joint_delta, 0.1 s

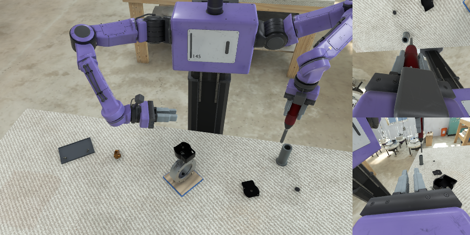R joints 108 63 52 106 21 -74 90, 422 -123 279, -25 95 -20, 97 26 0, 18. L joints 168 61 21 125 -34 -94 50, 398 298 307, 0 -1 -100, -32 -95 1, 35. Torso joints 769. Camera 1136 -6 1008, -69 -10 -72, -12 99 -3

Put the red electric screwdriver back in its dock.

R500501500499500498501500 L533632475516461379536465
